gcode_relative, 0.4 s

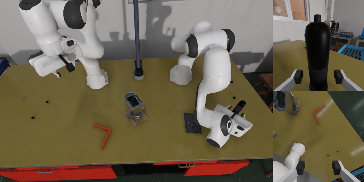R 442 -337 462, 0 0 -100, 71 -71 0, 56. L 482 571 123, -67 74 -1, 74 67 -1, 64. Camera 969 -6 884, -67 -2 -74, 2 100 -4

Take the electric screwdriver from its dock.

T1 G91 G1 X0.0 Y-0.2 Z0.0
T2 G91 G1 X0.2 Y-0.2 Z0.0 A0.0 B0.0 C0.0 S1.1
